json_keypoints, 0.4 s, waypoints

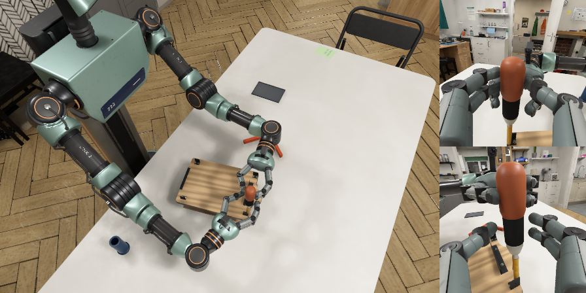R 679 -98 208, 19 98 -1, 98 -19 0, 43, tips 0 -31 145, 12 30 147, -12 30 146. L 680 -84 253, 16 -99 -2, -99 -16 1, 27, tips 0 22 145, 12 -23 146, -12 -23 146. Base. Camera 831 -444 1088, -32 46 -83, 86 51 -5
{"right": {"points": [656.9, -215.7, 209.9, 648.4, -91.9, 208.4, 710.5, -103.8, 208.3], "thumb": [0.0, -30.5, 145.2], "index": [11.5, 29.8, 146.5], "middle": [-11.5, 29.8, 146.3]}, "left": {"points": [661.1, 34.0, 255.8, 657.0, -88.2, 253.1, 703.8, -80.6, 252.8], "thumb": [0.0, 21.9, 144.6], "index": [11.5, -22.7, 145.5], "middle": [-11.5, -22.7, 145.9]}, "base": [0.0, 0.0, 0.000]}

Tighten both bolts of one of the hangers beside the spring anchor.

{"right": {"points": [656.6, -215.6, 214.6, 648.1, -91.8, 213.1, 710.3, -103.7, 213.0], "thumb": [0.0, -30.6, 145.1], "index": [11.5, 29.1, 146.5], "middle": [-11.5, 29.6, 146.2]}, "left": {"points": [660.2, 33.5, 262.0, 663.4, -87.5, 259.5, 695.4, -82.4, 259.3], "thumb": [0.0, -9.0, 129.3], "index": [11.5, 2.2, 135.9], "middle": [-11.5, 1.2, 137.0]}, "base": [0.0, 0.1, 0.000]}
